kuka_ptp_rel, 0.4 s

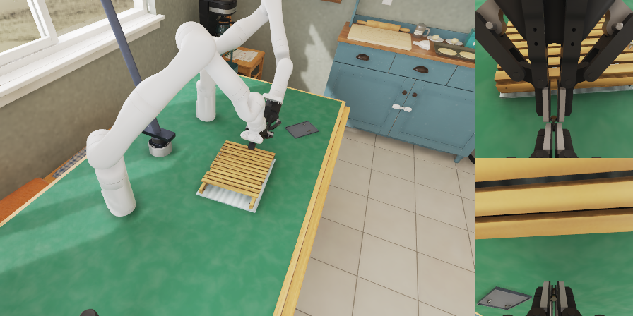R joints 44 46 -4 96 -61 23 -81, 401 205 83, 0 58 -82, -100 0 0, 7. L joints -58 59 -56 121 8 30 96, 401 250 73, 0 -68 -73, -100 0 0, 2. Camera 678 -801 889, -26 69 -67, 92 40 5

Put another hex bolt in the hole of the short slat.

R: GRIP(7.0)
L: GRIP(5.2)
